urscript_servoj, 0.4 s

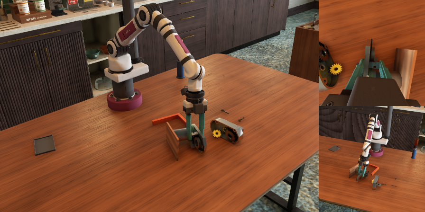R joints -4 48 85 -23 46 20, 502 1 61, 14 -11 -98, -35 -93 6, 36. Camera 1208 -676 737, -70 52 -49, 61 79 -5
servoj([-0.0635, 0.8333, 1.4884, -0.4100, 0.8010, 0.3531])
rq_move(139)

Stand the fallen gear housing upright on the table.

servoj([0.0420, 0.7367, 1.5939, -0.1140, 0.7077, 0.0979])
rq_move(254)
